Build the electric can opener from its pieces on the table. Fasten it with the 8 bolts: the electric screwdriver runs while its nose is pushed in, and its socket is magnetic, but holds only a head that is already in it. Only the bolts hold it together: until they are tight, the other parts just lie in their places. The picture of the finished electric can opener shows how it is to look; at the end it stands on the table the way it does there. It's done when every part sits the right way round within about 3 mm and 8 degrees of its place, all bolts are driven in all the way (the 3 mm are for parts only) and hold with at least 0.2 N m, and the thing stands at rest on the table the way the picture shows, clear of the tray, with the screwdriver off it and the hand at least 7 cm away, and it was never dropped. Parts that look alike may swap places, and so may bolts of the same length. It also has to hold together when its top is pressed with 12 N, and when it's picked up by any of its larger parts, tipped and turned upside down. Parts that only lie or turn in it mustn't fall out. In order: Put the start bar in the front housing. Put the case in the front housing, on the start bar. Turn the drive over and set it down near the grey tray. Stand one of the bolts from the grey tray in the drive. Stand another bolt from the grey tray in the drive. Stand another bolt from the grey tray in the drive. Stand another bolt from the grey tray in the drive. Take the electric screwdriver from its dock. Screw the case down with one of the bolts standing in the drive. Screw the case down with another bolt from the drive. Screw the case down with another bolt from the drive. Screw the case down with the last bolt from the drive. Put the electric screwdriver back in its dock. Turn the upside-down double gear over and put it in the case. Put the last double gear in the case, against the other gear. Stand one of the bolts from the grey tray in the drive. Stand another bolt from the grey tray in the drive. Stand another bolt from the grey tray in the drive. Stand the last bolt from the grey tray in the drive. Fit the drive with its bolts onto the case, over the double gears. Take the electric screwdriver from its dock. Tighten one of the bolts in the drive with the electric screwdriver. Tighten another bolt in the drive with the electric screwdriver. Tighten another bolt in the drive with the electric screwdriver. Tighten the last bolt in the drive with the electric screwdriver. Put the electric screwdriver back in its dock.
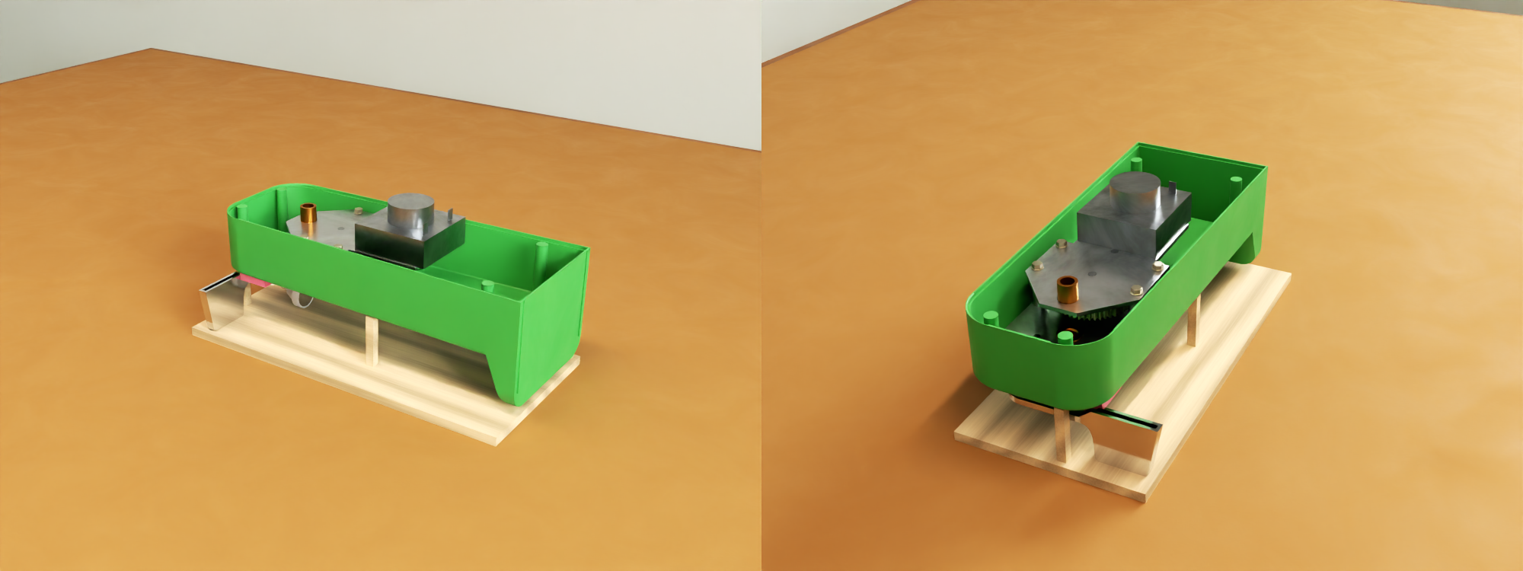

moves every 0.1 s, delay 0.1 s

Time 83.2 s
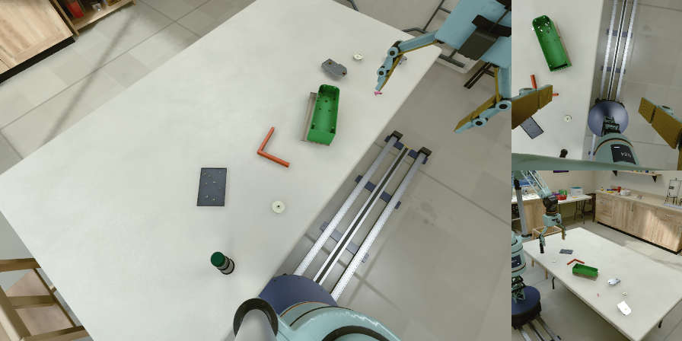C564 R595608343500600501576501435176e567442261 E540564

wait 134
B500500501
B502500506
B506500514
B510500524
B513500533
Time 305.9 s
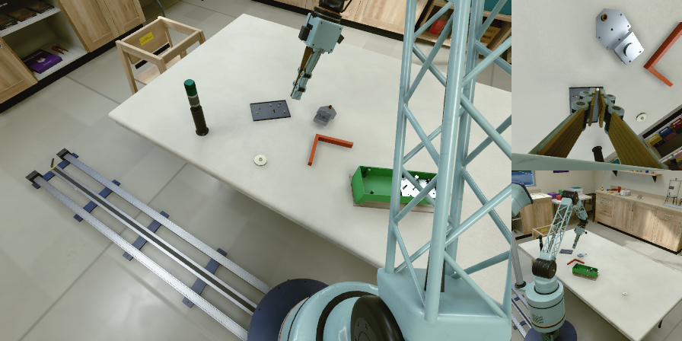C557 R542646431479595475502475403006e557490364 E502557

R526503507506521475500
R527505507506521475500
R527506507506521476500
R527509505505520478500
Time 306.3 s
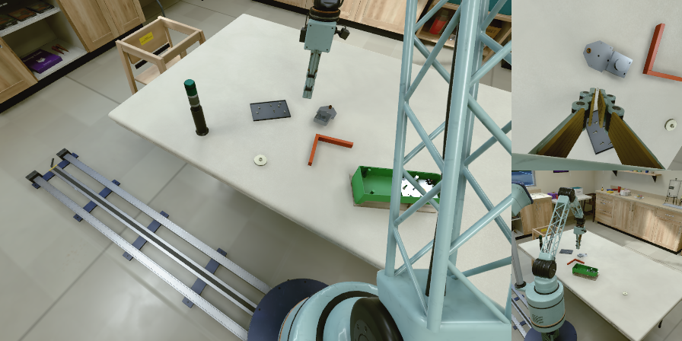C557 R552647434500599484469485406006e554486360 E502557

R524514504504517480500
R520519502503512485500
R514521500502506490500
R509518498501502495500
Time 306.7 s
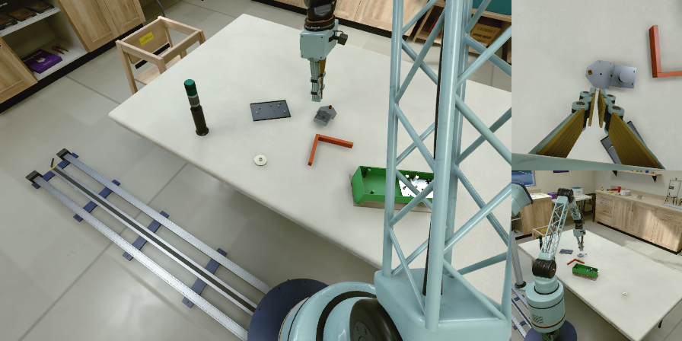C557 R562654435519597486446499416006e549489363 E502557

R504513497
hold
hold
hold
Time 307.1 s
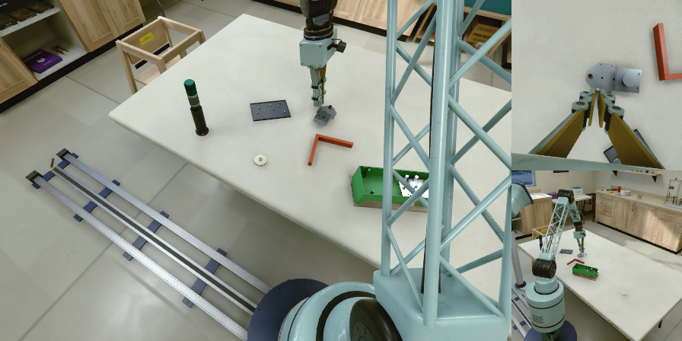C557 R563658434520597487446500416006e549491364 E502557

hold
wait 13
R500501500
R499502500
R498503500
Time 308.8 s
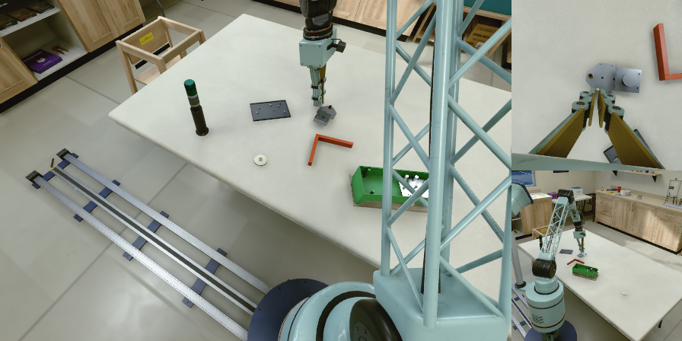C557 R563658434521597487446500416006e549491364 E502557

R499503500
R499503501
hold
R500502500
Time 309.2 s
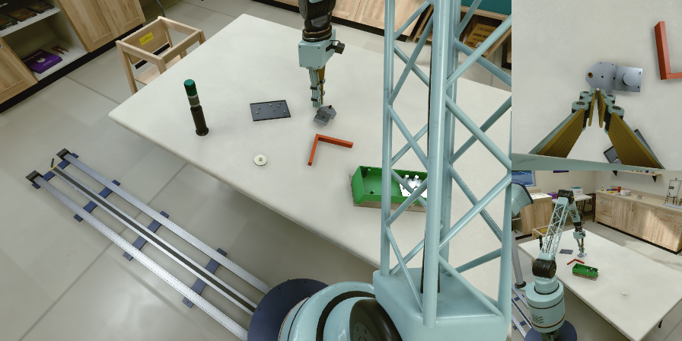C557 R562659434521597487446500416006e548491365 E502557

R502503498
R502504499
R501502501
R499501502
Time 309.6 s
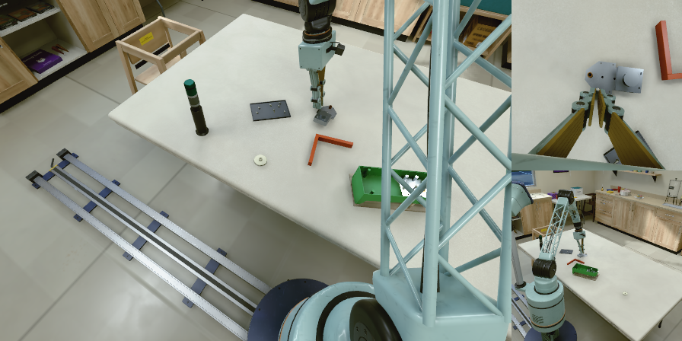C557 R563660434521597487446500416006e549492365 E502557

R499500499
hold
R501499500
R501500501
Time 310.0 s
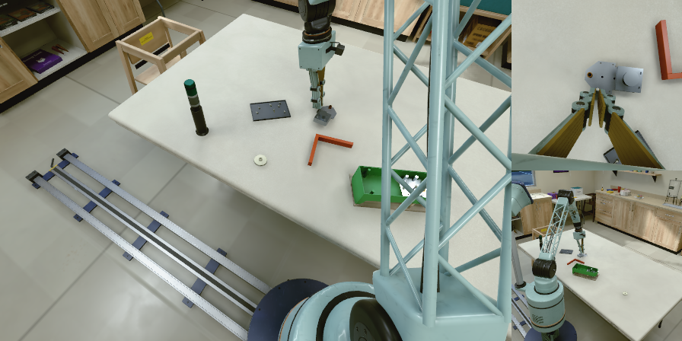C557 R563660434521597487447500415006e549492365 E502557

R499500501
R498500500
R500500500
R502500499
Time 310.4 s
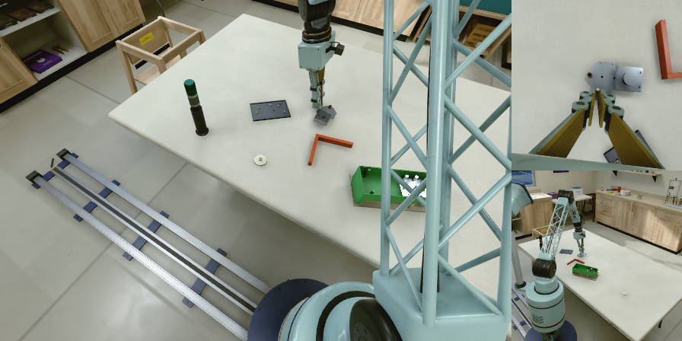C557 R562660434521597487446500416006e548492365 E502557

R501500500
hold
hold
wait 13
R500500500500500500504
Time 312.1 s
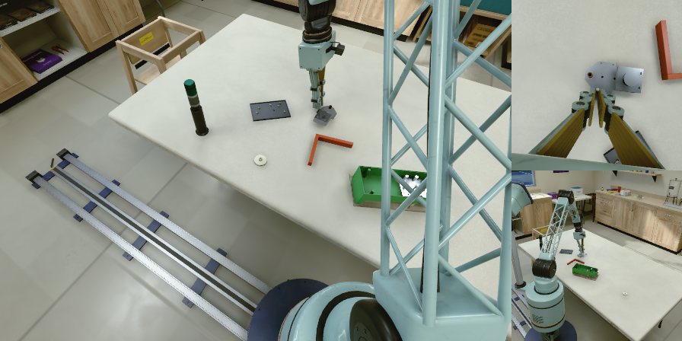C557 R563660434521597487446500416006e549492365 E502557

hold
hold
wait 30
R499497500
R496491502
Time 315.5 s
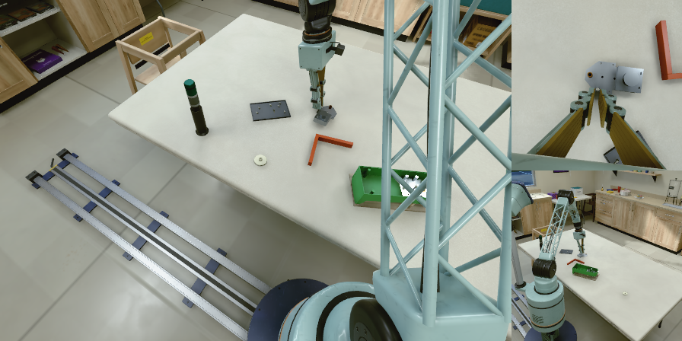C557 R563660434521597487446500416011e549492365 E502557

R492484503499497501504
R488480504497492505500
R485481503494486509500
R482485501491480513500
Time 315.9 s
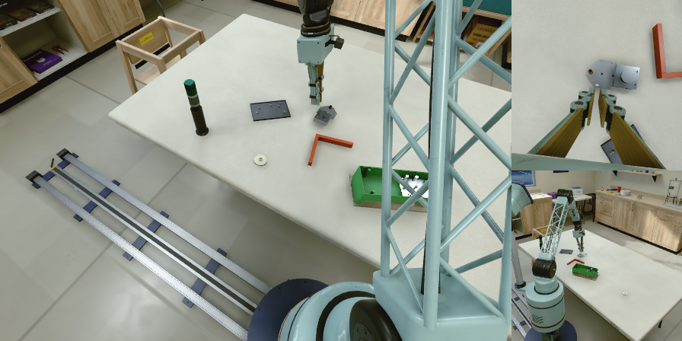C557 R559653435518597486453496412014e548489363 E502557

R480490500490476516497
R480492499489475517500
R481494499489475517500
R482495498489474517500
